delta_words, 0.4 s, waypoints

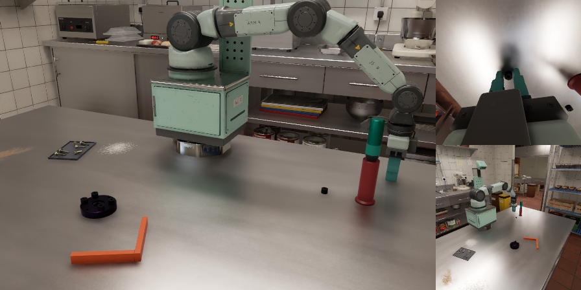R 487 464 971, -1 100 0, -43 0 -90, 24. Camera 480, 0 36 93, 100 0 0

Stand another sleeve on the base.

R down 1 close 24
